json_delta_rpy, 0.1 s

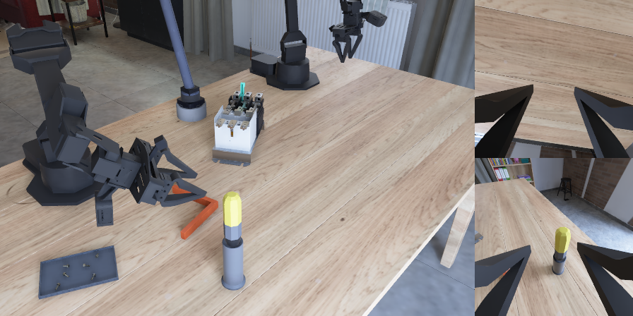R 558 -462 236, 42 73 -54, 89 -46 6, 59. L 349 364 192, 13 -2 -99, -11 99 -3, 52. Camera 1019 -832 664, -59 60 -54, 72 69 -1

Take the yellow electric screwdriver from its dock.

{"right": {"position": {"x": 5.1, "y": -1.2, "z": -4.7}, "rotation": {"roll": 0.9, "pitch": 0.6, "yaw": -1.3}}}
